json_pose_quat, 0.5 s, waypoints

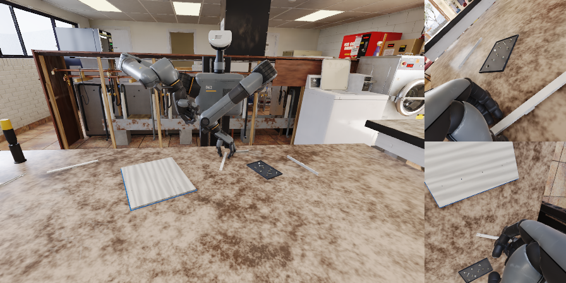R 498 -144 1030, 37 82 -44, -54 -20 -82, 10, tips 17 28 107, 26 65 109, 6 44 75, -13 41 66. L 340 7 777, -1 0 -100, -30 -95 1, 27, tips 17 -25 123, 25 -68 125, 6 -68 125, -13 -40 67. Base. Camera 1273 -173 1245, -92 11 -38, 10 99 2
{"right": {"position": [0.498, -0.144, 1.030], "rotation": [0.529, -0.774, 0.350, 0.001], "gripper": 0.010, "thumb": [0.017, 0.028, 0.107], "index": [0.026, 0.065, 0.109], "middle": [0.006, 0.044, 0.075], "ring": [-0.013, 0.041, 0.066]}, "left": {"position": [0.340, 0.007, 0.777], "rotation": [0.003, 0.988, -0.151, -0.005], "gripper": 0.027, "thumb": [0.017, -0.025, 0.123], "index": [0.025, -0.068, 0.125], "middle": [0.006, -0.068, 0.125], "ring": [-0.013, -0.040, 0.067]}, "base": [0.000, 0.000, 0.000]}

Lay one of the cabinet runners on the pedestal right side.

{"right": {"position": [0.498, -0.144, 1.029], "thumb": [0.017, 0.027, 0.108], "index": [0.026, 0.065, 0.110]}, "left": {"position": [0.341, 0.006, 0.777], "gripper": 0.015, "thumb": [0.017, -0.031, 0.124], "index": [0.025, -0.060, 0.125], "middle": [0.006, -0.061, 0.125]}}
